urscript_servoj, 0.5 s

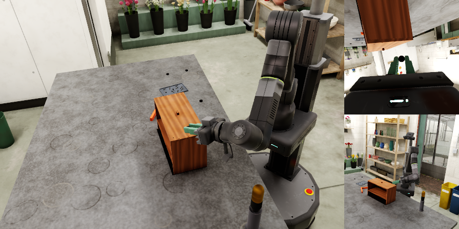R joints -17 40 90 -66 88 -42, 576 -85 237, 4 -94 -33, 100 1 9, 17. Torso joints 355. Base. Camera 1143 447 867, -55 -60 -59, -69 72 -8
servoj([-0.2889, 0.6990, 1.5696, -1.1526, 1.5376, -0.7412])
rq_move(214)
set_torso([0.355])
set_base([0.000, 0.000, 0.0000])

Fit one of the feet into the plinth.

servoj([-0.1834, 0.9209, 1.5509, -1.4025, 1.6978, -0.6608])
rq_move(254)
